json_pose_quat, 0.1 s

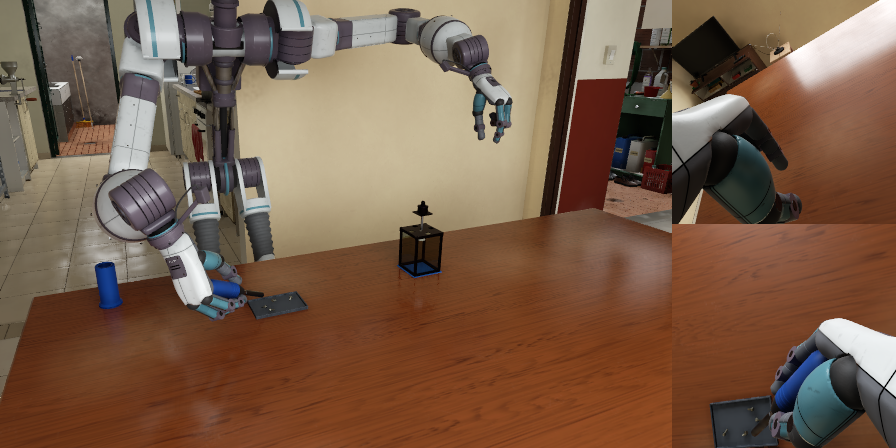R 731 -146 78, -44 70 -56, 62 -22 -75, 17, tips 21 37 152, 34 76 154, 9 74 154. L 477 648 295, 0 0 -100, -98 -18 0, 19, tips 21 -31 153, 23 -85 155, 8 -54 93. Base. Camera 1620 -302 522, -87 36 -33, 39 92 0
{"right": {"position": [0.731, -0.146, 0.078], "rotation": [0.465, -0.780, -0.416, 0.033], "gripper": 0.017, "thumb": [0.021, 0.037, 0.152], "index": [0.034, 0.076, 0.154], "middle": [0.009, 0.074, 0.154]}, "left": {"position": [0.477, 0.648, 0.295], "rotation": [0.002, -0.769, 0.639, 0.000], "gripper": 0.019, "thumb": [0.021, -0.031, 0.153], "index": [0.023, -0.085, 0.155], "middle": [0.008, -0.054, 0.093]}, "base": [0.000, 0.000, 0.000]}

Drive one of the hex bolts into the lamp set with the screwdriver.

{"right": {"position": [0.729, -0.146, 0.069], "rotation": [0.473, -0.811, -0.340, 0.048], "gripper": 0.002, "thumb": [0.025, 0.059, 0.145], "index": [0.032, 0.062, 0.149], "middle": [0.008, 0.065, 0.150]}, "left": {"position": [0.476, 0.648, 0.294], "gripper": 0.018, "thumb": [0.022, -0.030, 0.153], "middle": [0.008, -0.055, 0.092]}}
